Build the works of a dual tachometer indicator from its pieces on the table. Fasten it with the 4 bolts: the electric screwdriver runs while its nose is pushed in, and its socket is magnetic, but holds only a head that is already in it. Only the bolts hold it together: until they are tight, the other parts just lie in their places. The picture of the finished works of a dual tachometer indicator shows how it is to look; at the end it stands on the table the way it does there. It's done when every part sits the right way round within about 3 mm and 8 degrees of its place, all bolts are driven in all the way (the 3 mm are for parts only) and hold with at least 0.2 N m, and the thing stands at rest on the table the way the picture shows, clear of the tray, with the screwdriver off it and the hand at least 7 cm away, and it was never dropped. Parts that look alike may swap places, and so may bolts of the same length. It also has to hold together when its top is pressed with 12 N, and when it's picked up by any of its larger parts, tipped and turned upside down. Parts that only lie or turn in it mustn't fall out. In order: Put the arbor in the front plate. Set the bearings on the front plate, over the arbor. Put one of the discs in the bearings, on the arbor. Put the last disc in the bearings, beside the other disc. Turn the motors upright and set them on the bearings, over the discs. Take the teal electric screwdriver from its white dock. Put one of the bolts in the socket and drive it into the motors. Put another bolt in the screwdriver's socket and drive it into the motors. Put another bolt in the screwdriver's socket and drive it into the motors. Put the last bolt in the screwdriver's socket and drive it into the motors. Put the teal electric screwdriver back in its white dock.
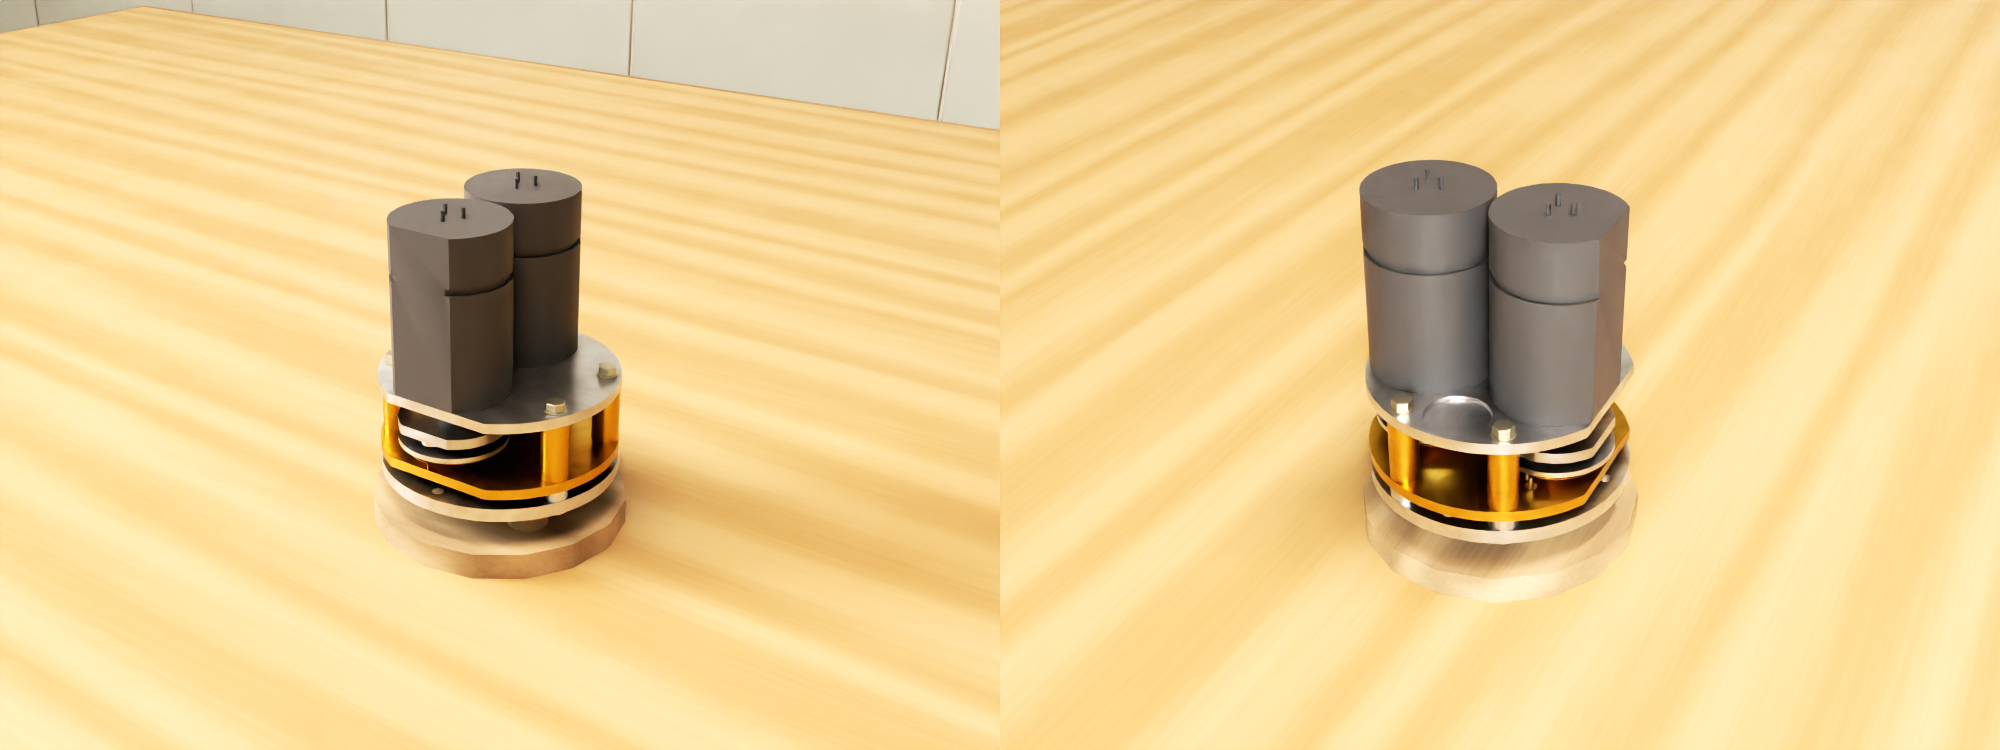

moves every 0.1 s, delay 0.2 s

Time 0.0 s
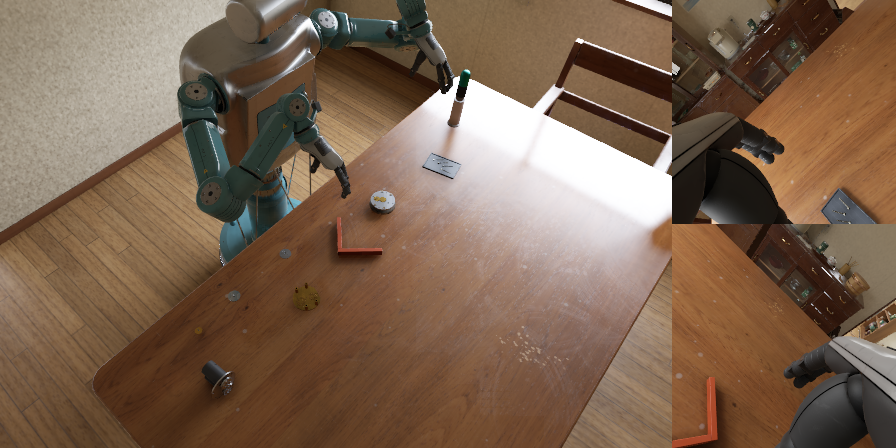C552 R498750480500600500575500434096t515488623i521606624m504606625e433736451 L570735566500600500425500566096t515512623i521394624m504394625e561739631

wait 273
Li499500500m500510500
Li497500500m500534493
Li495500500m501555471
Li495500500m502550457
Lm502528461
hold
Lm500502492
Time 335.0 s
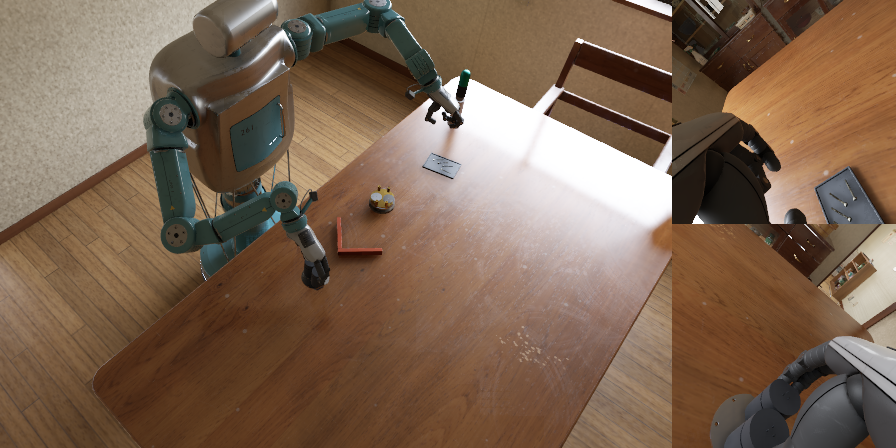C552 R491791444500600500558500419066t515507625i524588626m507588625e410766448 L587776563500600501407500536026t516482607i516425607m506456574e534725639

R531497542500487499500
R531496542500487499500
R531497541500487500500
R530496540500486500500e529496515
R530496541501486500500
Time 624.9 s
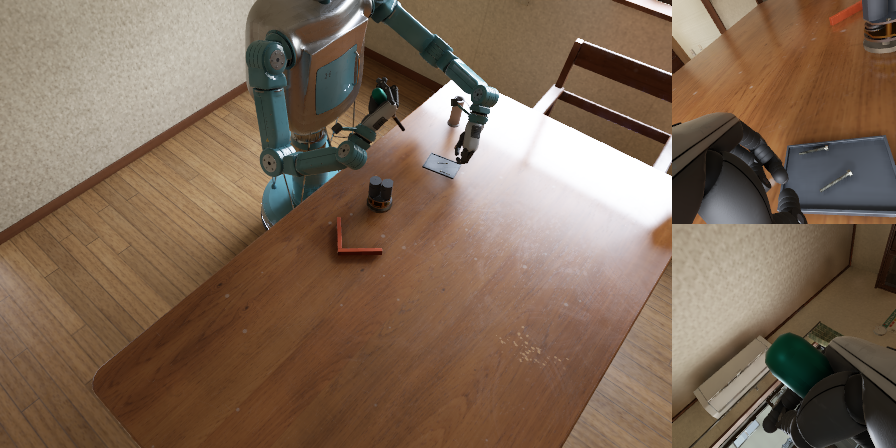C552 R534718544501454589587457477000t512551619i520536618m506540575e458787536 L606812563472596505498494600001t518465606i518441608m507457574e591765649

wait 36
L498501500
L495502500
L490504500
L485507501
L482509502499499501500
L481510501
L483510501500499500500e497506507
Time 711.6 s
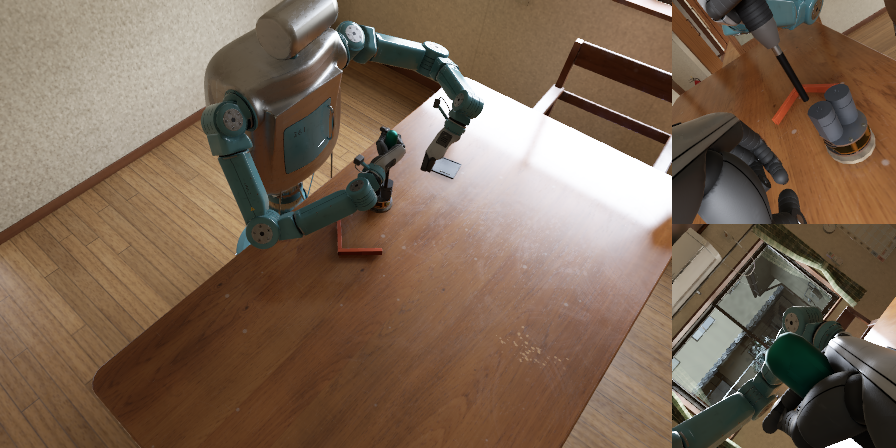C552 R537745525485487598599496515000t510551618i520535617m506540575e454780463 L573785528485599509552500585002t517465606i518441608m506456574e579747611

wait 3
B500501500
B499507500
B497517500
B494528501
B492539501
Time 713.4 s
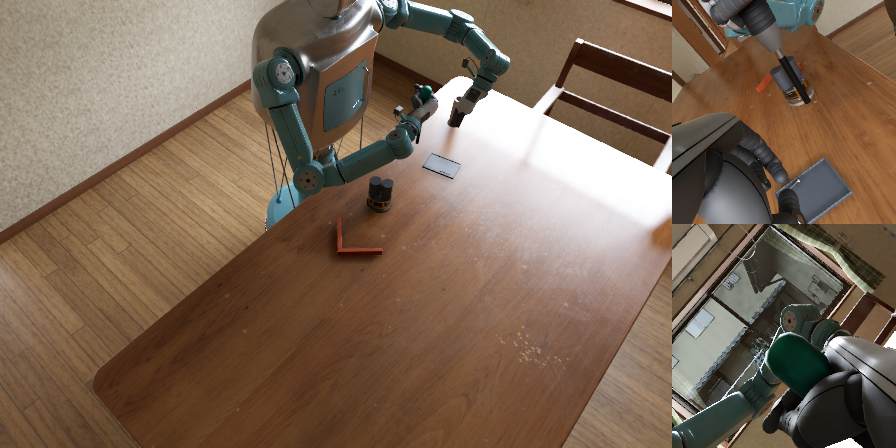C552 R569745579484487598599496515000t510551618i520535617m506540575e487780519 L604784582485599509552500586002t517465606i518441608m506456574e612747668

B494529500
B497519500
hold
hold
hold
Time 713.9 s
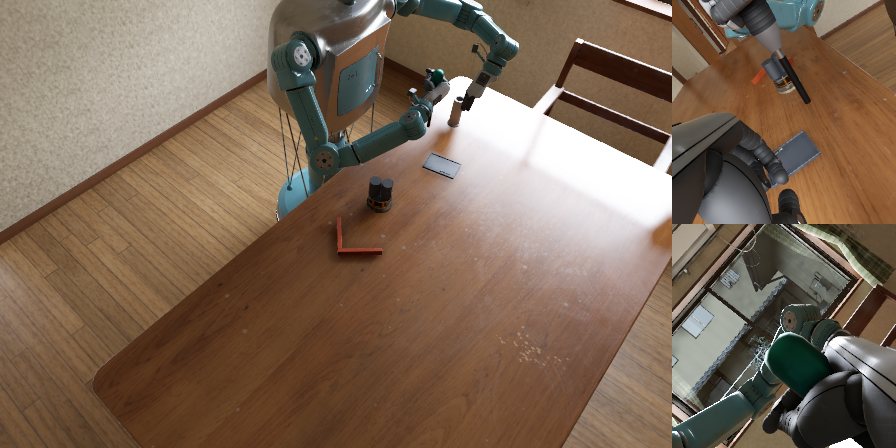C552 R577745595484487598599496516000t510551618i520535617m506540575e495780531 L613784597485599509551500586002t517465606i518441608m506456574e619747680

hold
hold
hold
hold
hold
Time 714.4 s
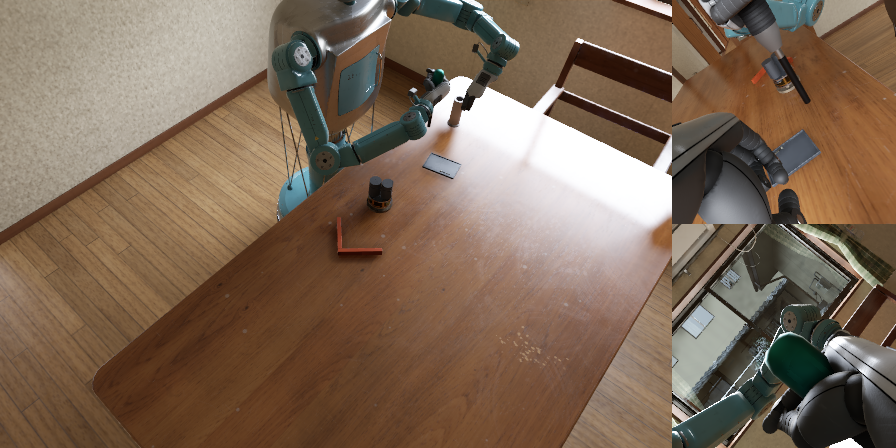C552 R577745594484487598599496515000t510551618i520535617m506540575e494780530 L613784597485599509551500586002t517465606i518441608m506456574e619747680

hold
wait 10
R499496499 L499502496
R498492498 L498505491
R494487493501501499500 L496509482500500501500
R489484488502502498500 L495512474500501502500
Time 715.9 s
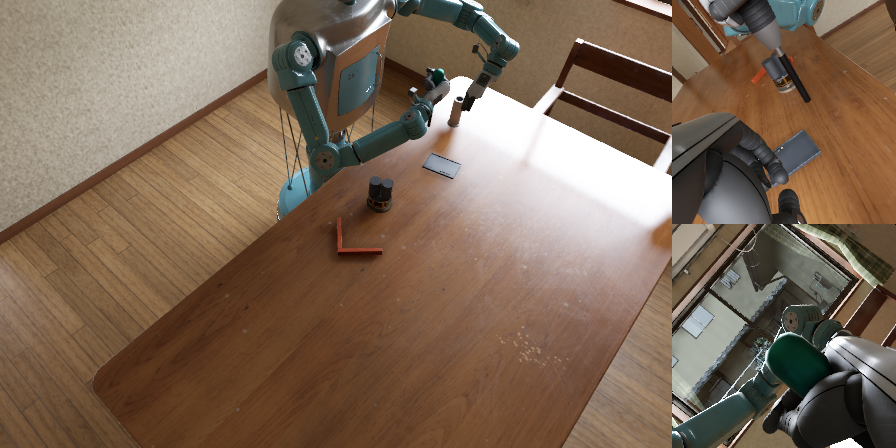C552 R577744594484487598599496515000t510551618i520535617m506540575e495779530 L612785595485599509551500586002t517465606i518441608m506456574e619748678

R483483481503503496500 L493516467501501502500
R478482476504504495500 L493520462501501502500
R475482473505504495500 L493522459500500503500
R474483471505504495500 L493523459500500503500
R474484471505504494500 L494523460500500502500
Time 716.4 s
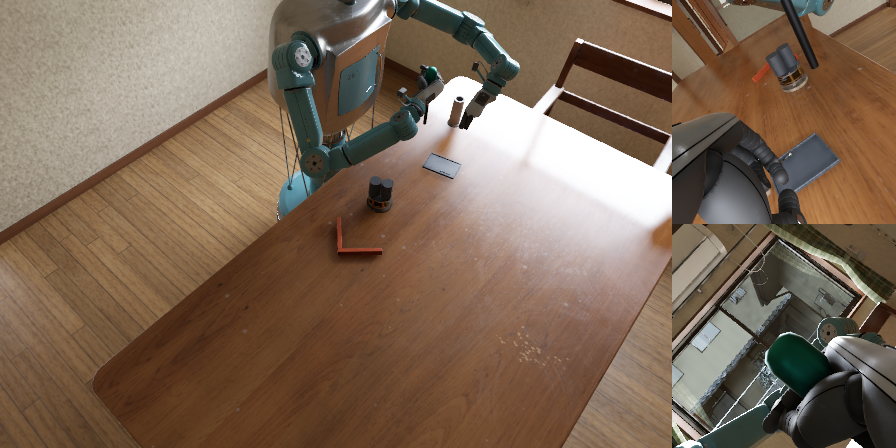C552 R568735583489481598599489509000t510551618i520535617m506540575e485780527 L609794578481598510552501585002t517465606i518441608m506456574e618754660

R473485471505504493500 L494523460500500502500
R472486471505504493500 L493523460500500503500
R472486471505504494500 L492523460500501503500
R473486470505504494500e476502503 L493521463500501502500
R474486469506504493500 L495518467500500501500
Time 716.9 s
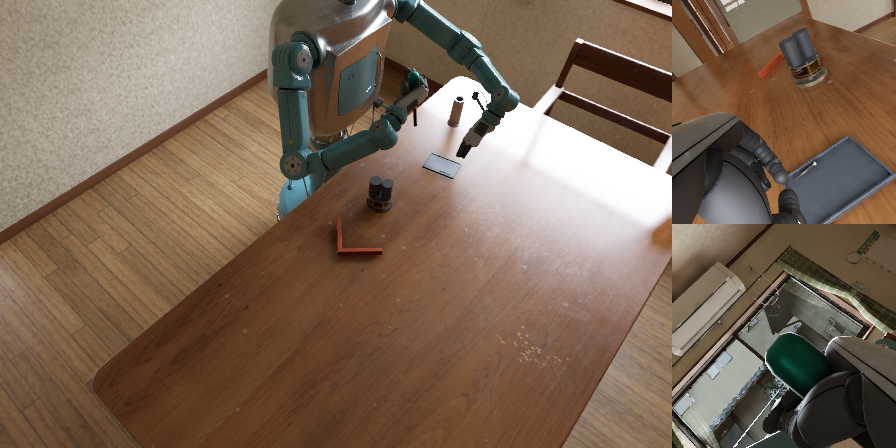C552 R554727568495473596598478499000t510551618i520535617m506540575e471782527 L606806557475596511553504585002t517465606i518441608m506456574e610758637

R473486469505504493500 L497514476
R472487470505503493500 L498509484500500500500
R471485470505504493500 L499505492
R472484470505504493500e491507512
R472484470505504493500e499510515
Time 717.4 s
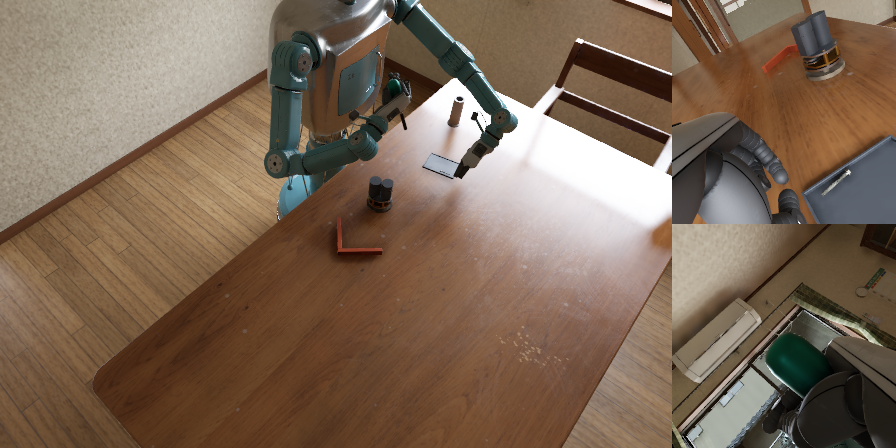C552 R540720552499464593594468489000t510551618i520535617m506540575e460784530 L604812546473596512553504584002t517465606i518441608m506456574e602755621

R473485470505504493500e503510514
R475486473504503494500e508509512
R479487476503503494500
R486490482503502495500e510505506
R491493488502501496500
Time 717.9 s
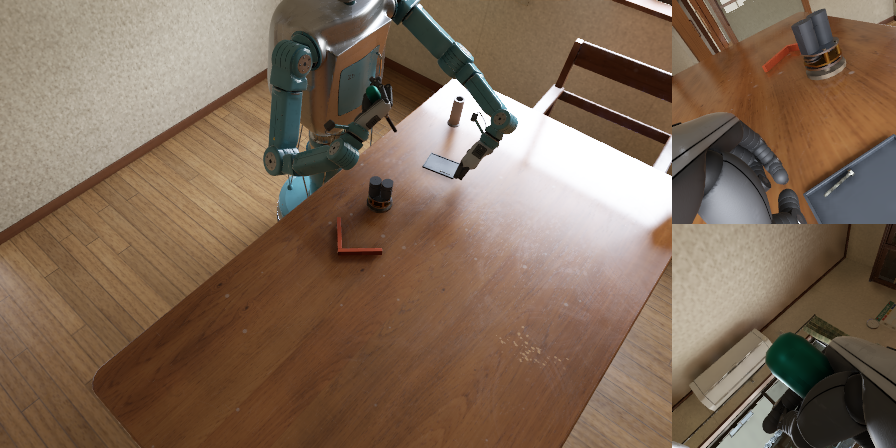C552 R528713538502458591589460480000t510551618i520535617m506540575e460787536 L604812545474596512553504584002t517465606i518441608m506456574e602755621

R495496494e508503503
hold
hold
hold
hold
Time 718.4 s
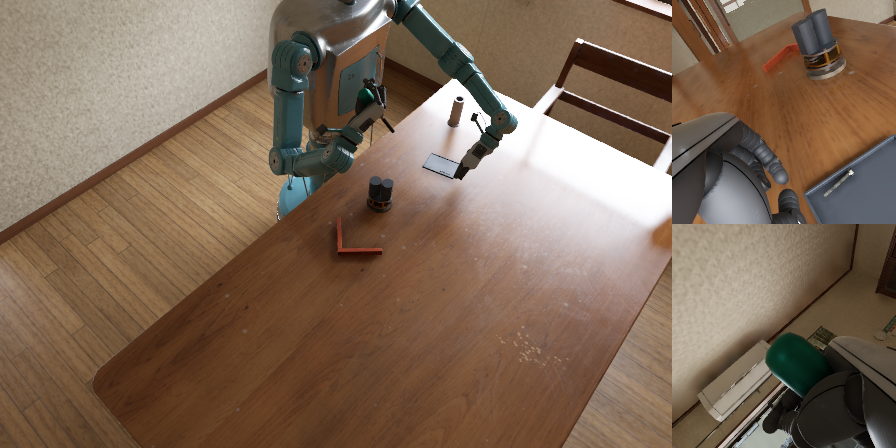C552 R524710534501455589587457477000t510551618i520535617m506540575e464789538 L604812545474596512553504584002t517465606i518441608m506456574e602755621

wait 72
Lt500498500i500503500
L498501502499499501500t500496500i501505500
L495501503499498501500t500496500i501506499
L491502506499497501500t500497500i501506499
L486503508498495501500t500498500
L483504511497494502500t500497500e510516533
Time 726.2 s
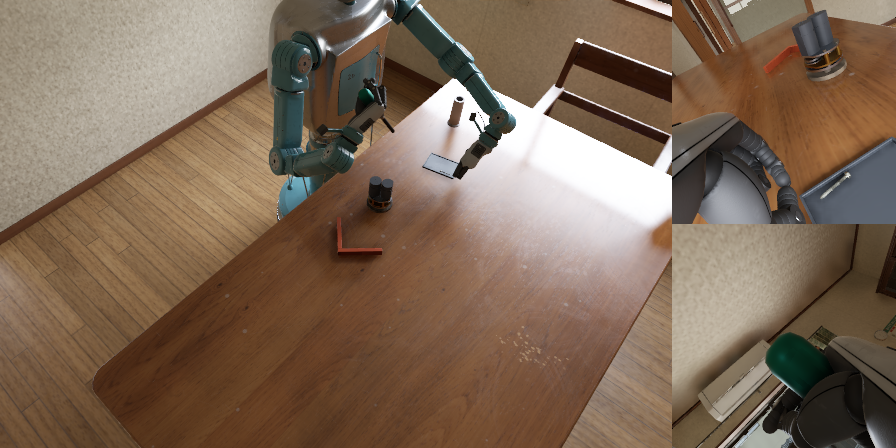C552 R524710534501455589587457477000t510551618i520535617m506540575e464789538 L602813547472596510551506586000t518462606i519447608m506456574e603758625

L482503512497494502500t500497500
L483504511497494502500t500498500i500501500
L485506510497495502500t500498498i500503498m500500499
L489507507498496502500t501496497i501505497m500500497
L493507505
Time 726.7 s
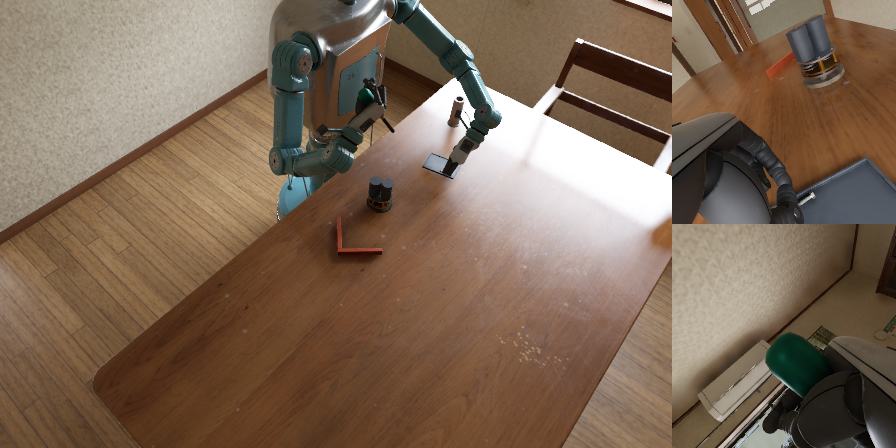C552 R524710534501455589587457477000t510551618i520535617m506540575e464789538 L593815552469595502542511590000t517460607i519448608m506456574e607765640

L497505503m500500497
L500504502m500500497
Lm500500497
L500501500m500500497
Lm500500497
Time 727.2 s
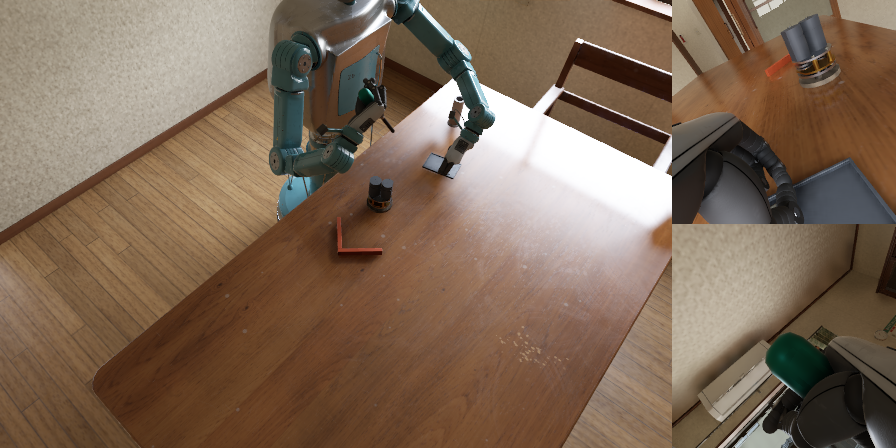C552 R524710534501455589587457477000t510551618i520535617m506540575e464789538 L591818553468595501540512591000t518460606i520449607m506456569e606767643

Lm500500497
Lm500500497
Lm500500497
L500501500m500499498
L500502500m500499498
L500502500
L500501500
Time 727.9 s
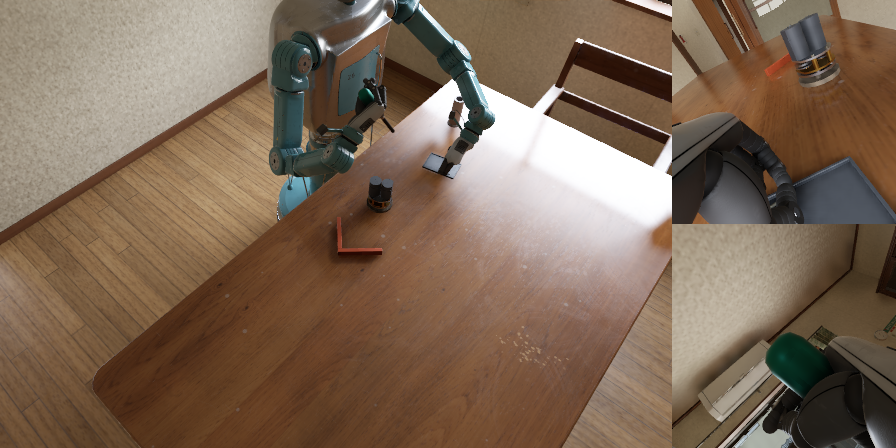C552 R524710534501455589587457477000t510551618i520535617m506540575e464789538 L591818553468595501540512591000t518460606i520449607m506455563e606767643

L500501500
hold
L500501500
hold
L500502500
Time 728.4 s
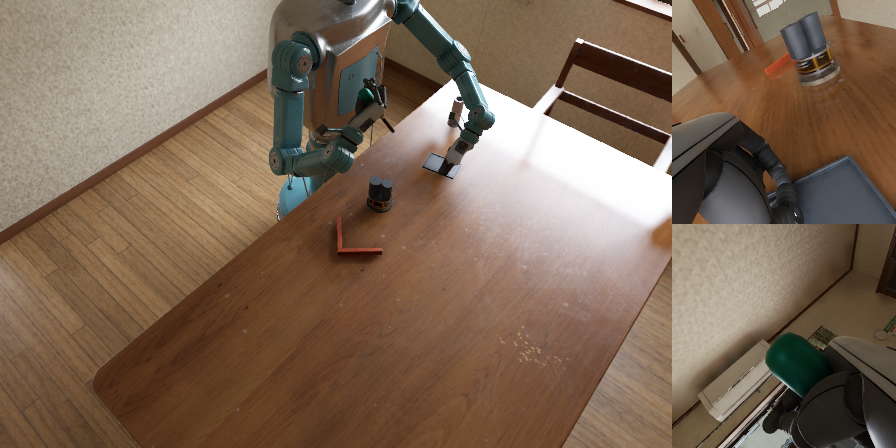C552 R524710534501455589587457477000t510551618i520535617m506540575e464789538 L591818553468595501540512591000t518460606i520449607m506455562e606768642

hold
L500501502
L501501503
L501502504
L501501504
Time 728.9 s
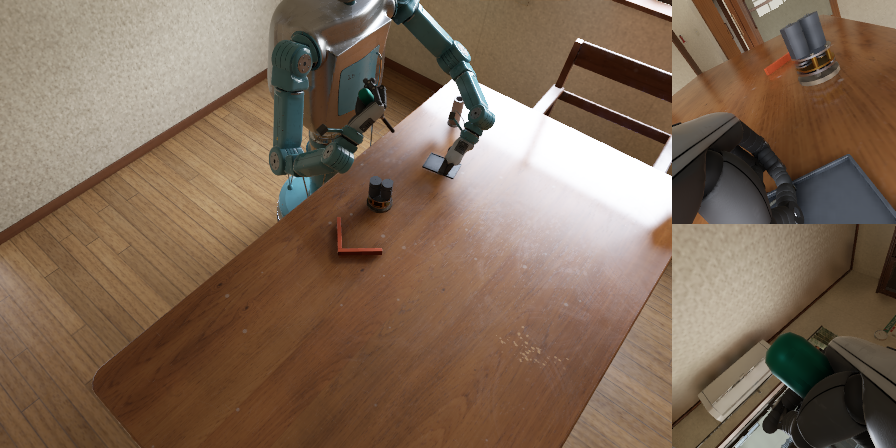C552 R524710534501455589587457477000t510551618i520535617m506540575e464789538 L592819553468595501540512591000t518460606i520449607m506455562e606768643

L501501504
L502501504
L502501504
L502501504
L502500504
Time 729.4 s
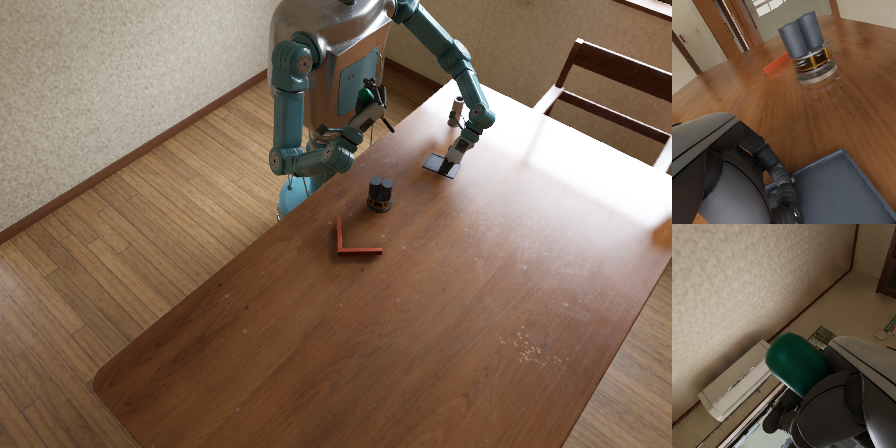C552 R524710534501455589587457477000t510551618i520535617m506540575e464789538 L592819556468595501540512591000t518460606i520449607m506455562e606768645

L502501505
hold
hold
hold
hold
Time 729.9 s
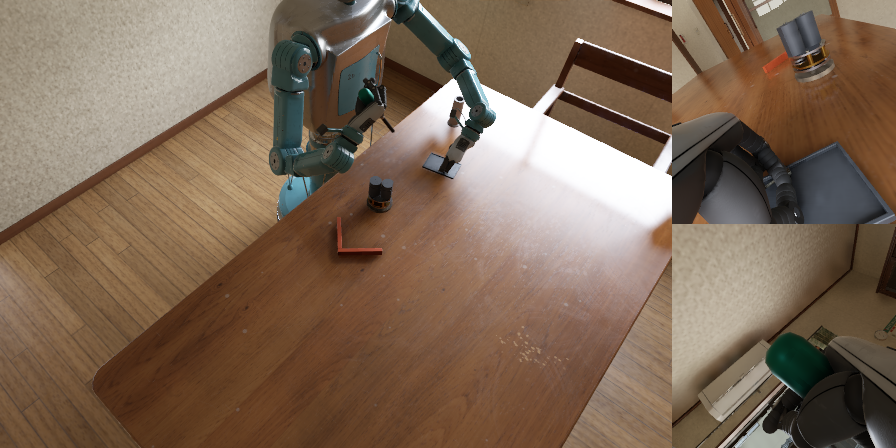C552 R524710534501455589587457477000t510551618i520535617m506540575e464789538 L593819557468595501540512591000t518460606i520449607m506455562e606768646

hold
Li500504498
L500499500t501491495i501509495m500500502
L500498500t502484490i503515490
L502496499t503481488i504517488m500500501
L505494498501499499500t503481487i502516487
L511491495503499499500t503485490i503513490m500500501
L517489493505500498500t502494495i501503496m500502504
L522489490505501498500t500504500i499493500m500500506
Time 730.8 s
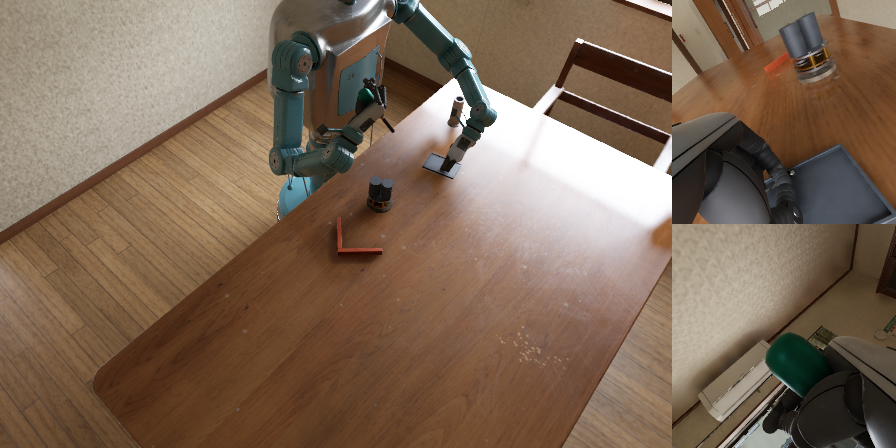C552 R524710534501455589587457477000t510551618i520535617m506540575e464789538 L595818557469595502539511591000t517459606i520450607m506455564e607766645

L523490489505500497500t500506501i498491501m500501508
L519492490505500498500t500506501i499492501m500500506
L513494494504500498500i499496501m500501504
L507497497m500500502
hold
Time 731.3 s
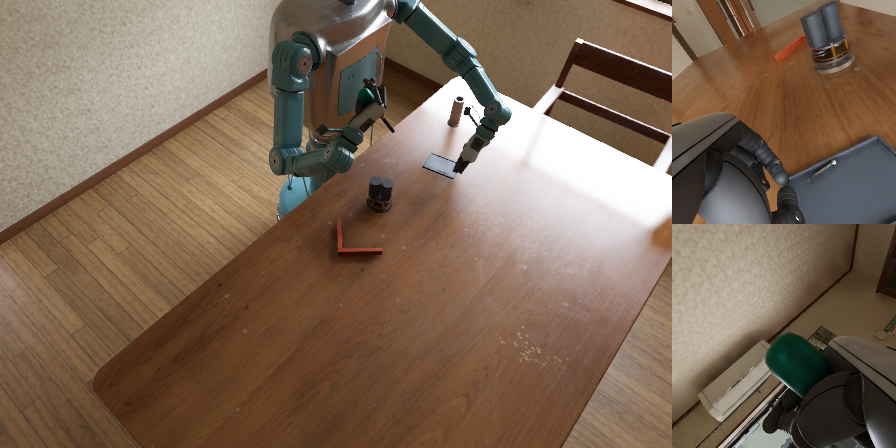C552 R524710534501455589587457477000t510551618i520535617m506540575e464789538 L605813552472595511540502592000t518464606i519441608m506457573e608759634

hold
hold
hold
hold
hold
hold
hold
hold
hold
hold
hold
hold
hold
hold
hold
hold
hold
hold
hold
hold
hold
hold
hold
hold
hold
hold
hold
hold
hold
Rt509520489
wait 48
L499499500
L498498499
L496497498
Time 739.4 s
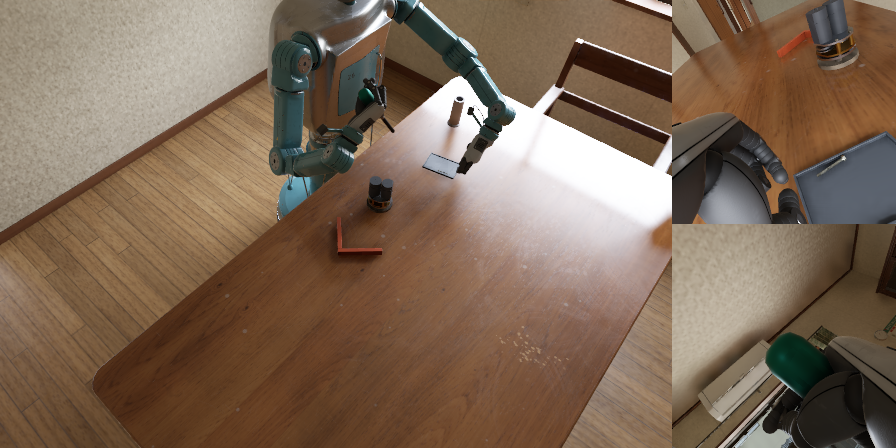C552 R524710534501455589587457477000t510551618i520535617m506540575e464789538 L606812552473596511540500592001t518465606i518441608m506457574e608759634

L493495497
L490494496
L489494496
L491494497
L493495498
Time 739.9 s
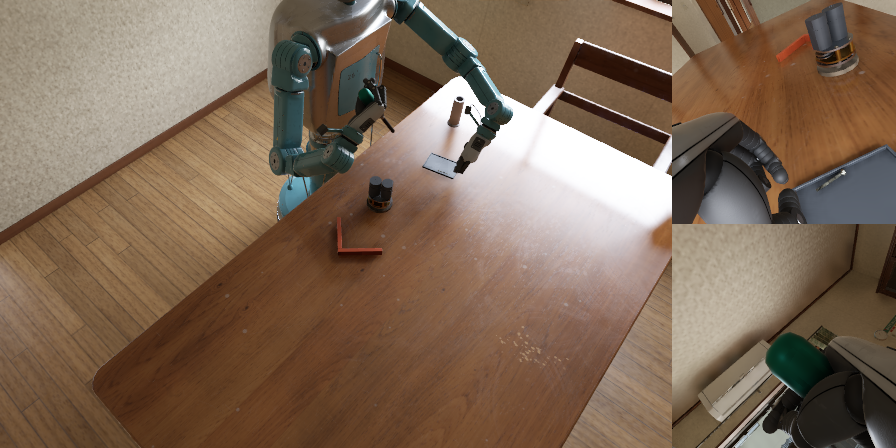C552 R524710534501455589587457477000t510551618i520535617m506540575e464789538 L602810550473596511540500592001t518465606i518441608m506457574e608759634

L496497498
hold
hold
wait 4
Lt500499499i500502503
Lt501495493i499504510
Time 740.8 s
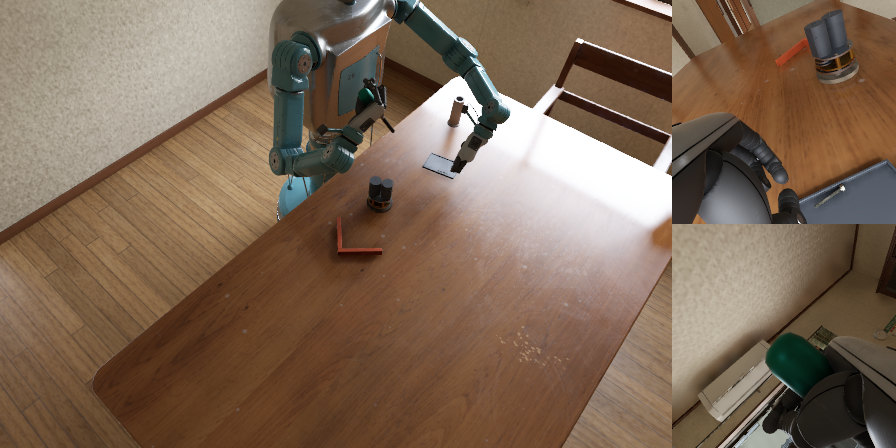C552 R524710534501455589587457477000t510551618i520535617m506540575e464789538 L600808549473596511540500592001t518465606i518441608m506457574e608759633

Lt502491483i498506516
Lt503492479i499510512
Lt502495483i500508505
Li501506500
Rt509520490 Lt501499495i501504499
Lt500500497i501504499
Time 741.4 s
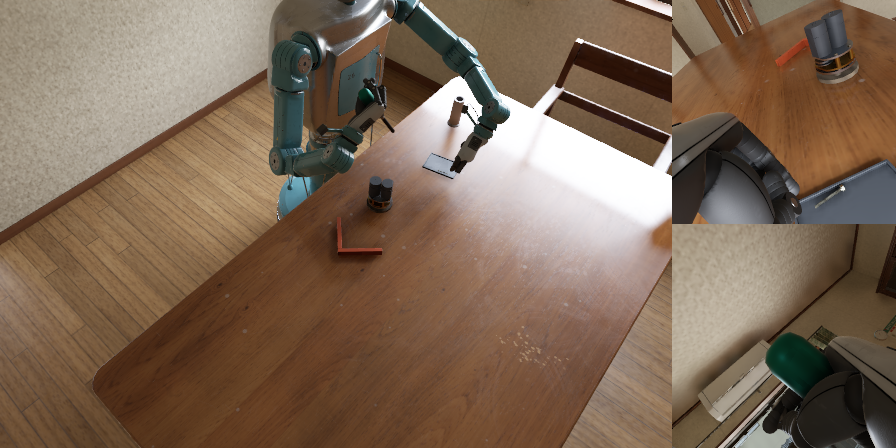C552 R524710534501455589587457477000t510551618i520535617m506540575e464789538 L600808549473596511540500592000t520456584i517450625m506457574e608759633

Lt500500498
Rt509520489
L500504500i499500500
L501508501
L501513501i500499501
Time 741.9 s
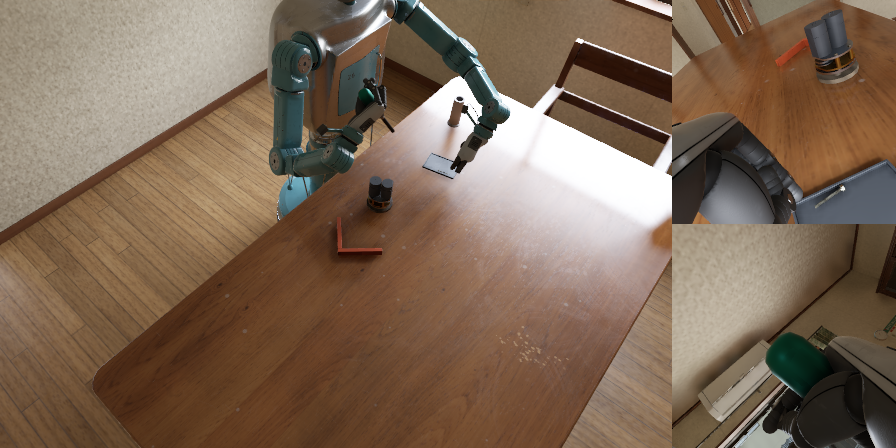C552 R524710534501455589587457477000t510551619i520535617m506540575e464789538 L600808549473596511540500592000t521456580i518454624m506457574e608759633

L502514501
L502512501i500499500
L502508500
L501504500
hold
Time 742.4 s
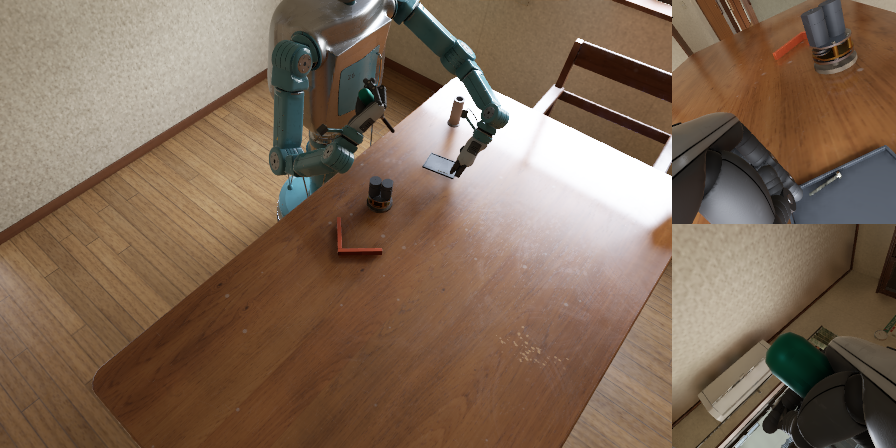C552 R524710534501455589587457477000t510551618i520535617m506540575e464789538 L601814550473596511540500592000t521456580i518454624m506457574e606761632

Li500498501
hold
hold
hold
L499500500
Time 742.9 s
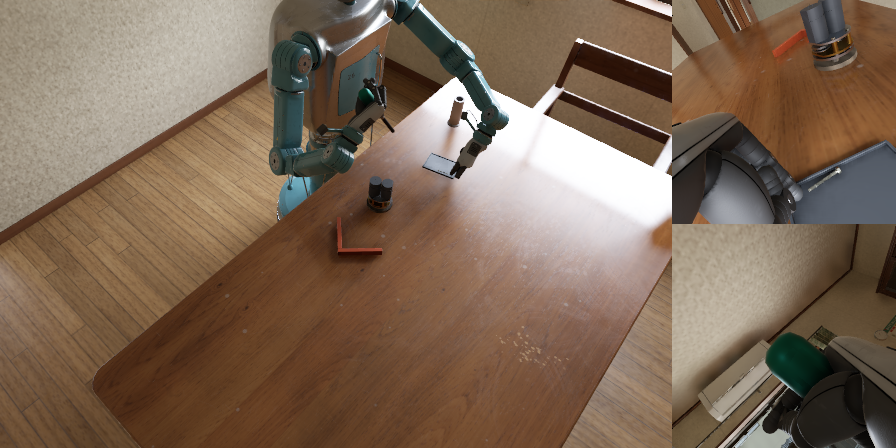C552 R524710534501455589587457477000t510551618i520535617m506540575e464789538 L601815549473596511540500592000t521456580i518452625m506457574e606761632

L499501500
L500502500
hold
L500501500
L500502500i499499500
L500503500
L500500500
hold
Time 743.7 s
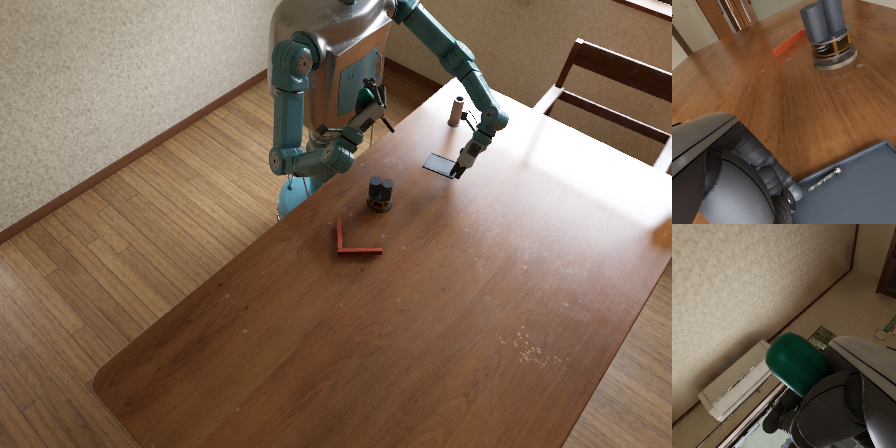C552 R524710534501455589587457477000t510551618i520535617m506540575e464789538 L601816549473596511540501592000t521456580i518454624m506457574e606761632

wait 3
Li500498501
hold
L501497500
hold
L500501500
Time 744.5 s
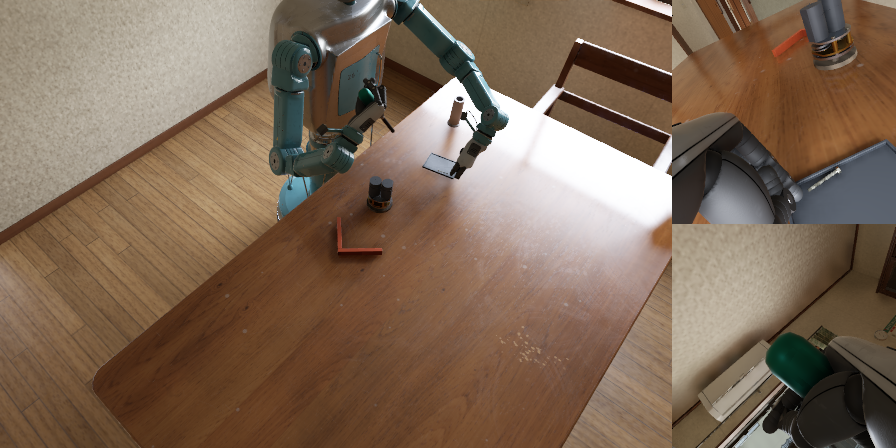C552 R524710534501455589587457477000t510551618i520535617m506540575e464789538 L601815549473596511540500592000t521456580i518453624m506457574e606761632

L498502501
L497501501
L497500501
L496500502
L495500503
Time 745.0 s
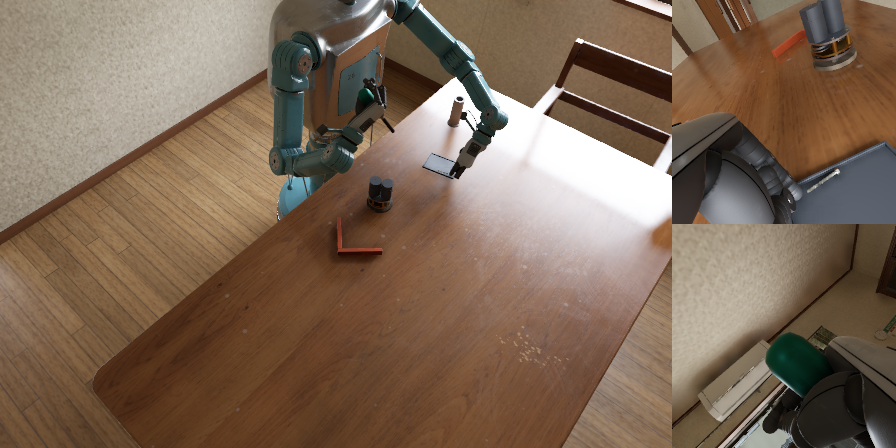C552 R524710534501455589587457477000t510551618i520535617m506540575e464789538 L601815550473596511540500592000t521456580i518452625m506457574e606761633

L495500503
L495500503
L495500504
L495500504
L496500503
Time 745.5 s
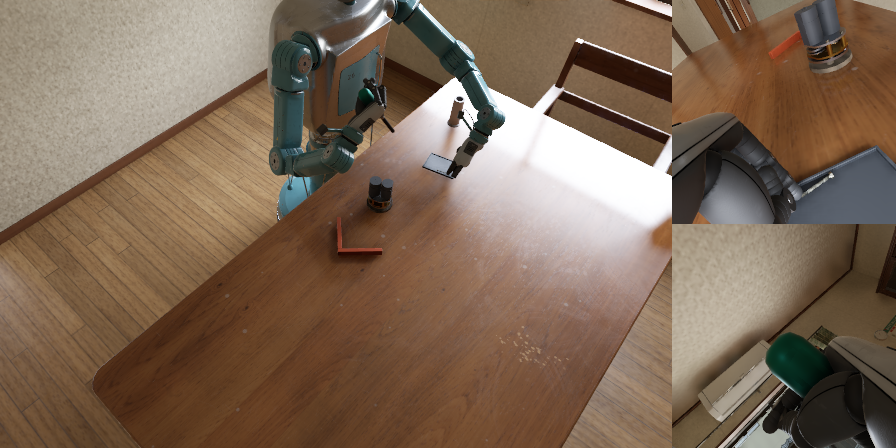C552 R524710534501455589587457477000t510551618i520535617m506540575e464789538 L598815551473596511540500592000t521456580i518452625m506457574e606763635

L496500503
L495500503
L495500504
L496500504
L497500504
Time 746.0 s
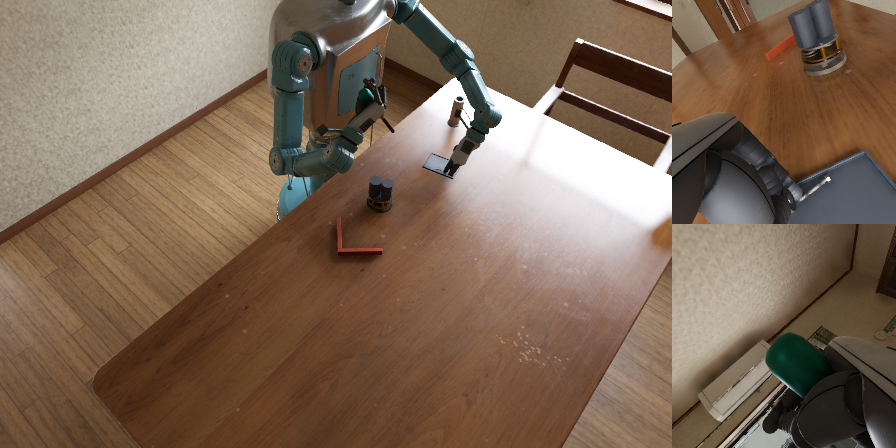C552 R524710534501455589587457477000t510551618i520535617m506540575e464789538 L596815553473596511540500592000t521456580i518452625m506457574e607764638

L497500505
L498500505
L499500505
L499500505
L499500506
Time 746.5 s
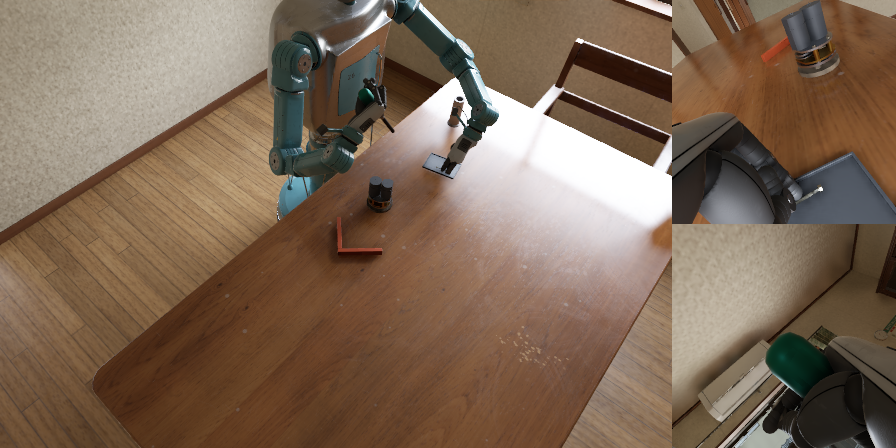C552 R524710534501455589587457477000t510551618i520535617m506540575e464789538 L594815555473596511540500592000t521456580i518452625m506457574e607764641

L499500506
L499500505
L499498503
L500495501
L501491499
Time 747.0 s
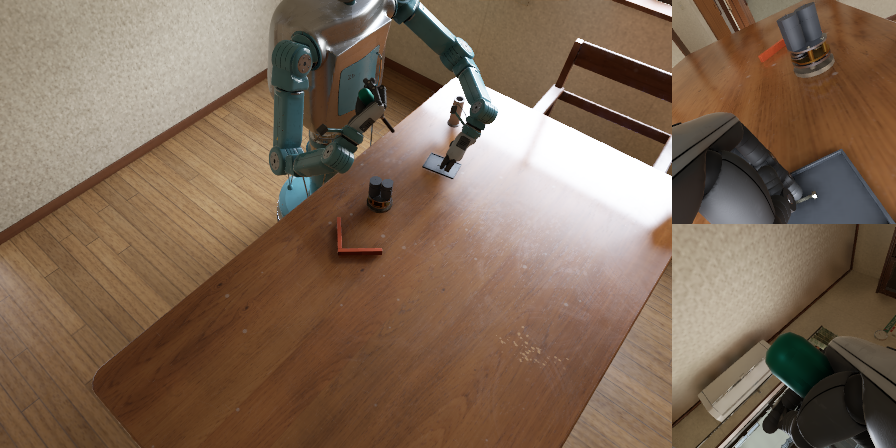C552 R524710534501455589587457477000t510551618i520535617m506540575e464789538 L594815558473596511540500592000t521456580i518452625m506457574e608765644

L501487497500499500500
L503488499500496500500
L506492502501491500500
L509496504501486500500
L511499505500483500500
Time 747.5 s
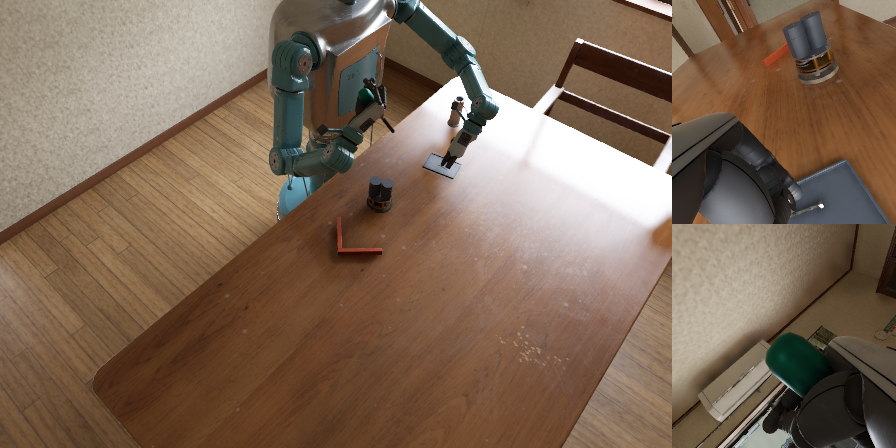C552 R524710534501455589587457477000t510551618i520535617m506540575e464789538 L595810557473596510536500593000t521456580i518452625m506457574e610763645

L512501506500482500500
L513501506500482500500
L512500505500482500500e504499518
L511500505500482500500
L510500504500484499500
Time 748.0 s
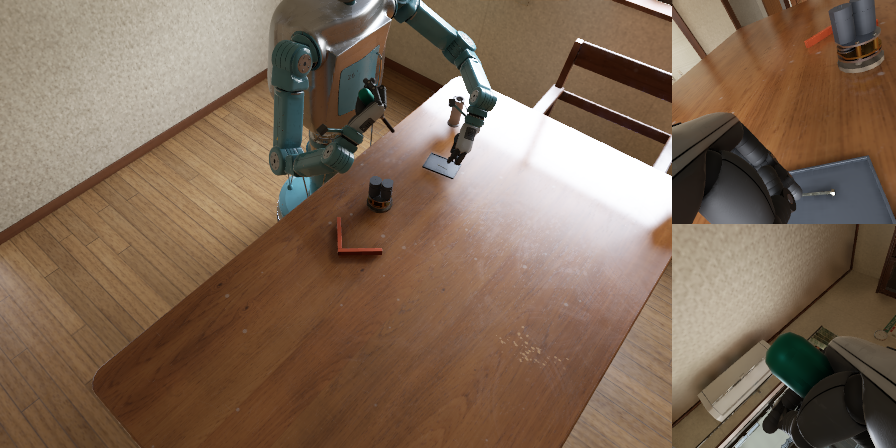C552 R524710534501455589587457477000t510551618i520535617m506540575e464789538 L600810559471596502506500600000t521456580i518452625m506457574e611764655

L508500504500488500500
L505500503500493500500
hold
hold
hold
